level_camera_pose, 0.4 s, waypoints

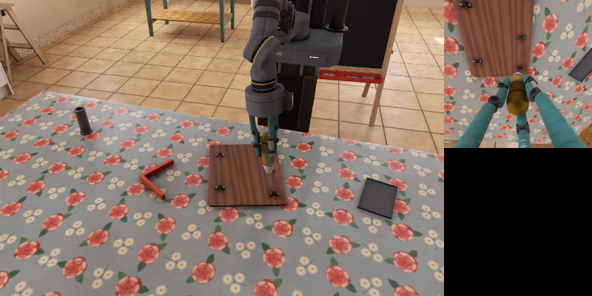R 124 596 763, 11 99 -8, 73 -3 69, 36. Base. Camera 766, -1 60 80, 100 1 0
R531649441511599492573497569036 B500500500

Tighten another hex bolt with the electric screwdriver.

R519653448540589477570487570000
